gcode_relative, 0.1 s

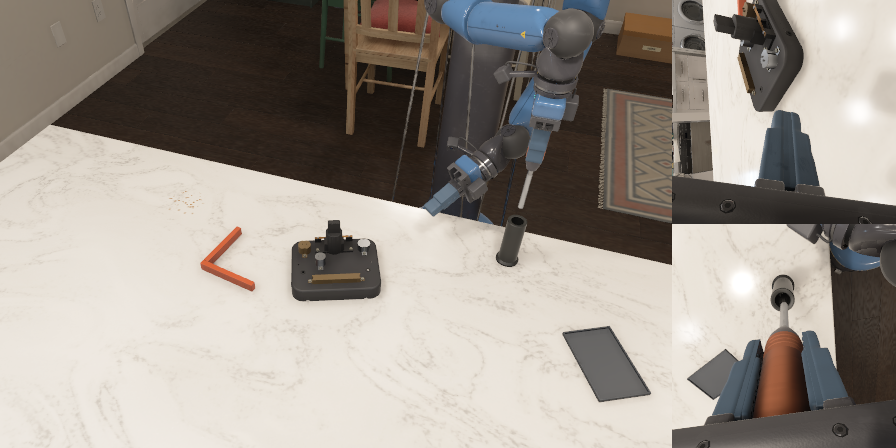R 432 221 1046, 0 0 -100, -100 -10 0, 32. L 446 48 852, 71 -52 -47, -41 24 -88, 0. Base. Camera 1392 255 1674, -67 -31 -68, -41 91 0

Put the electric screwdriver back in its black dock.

T1 G91 G1 X0.0 Y0.0 Z0.0 A0.0 B0.0 C0.0 S0.0
T2 G91 G1 X0.0 Y0.0 Z0.0 A0.0 B0.0 C0.0 S0.3
M100 (base) 0.3 0.4 0.0
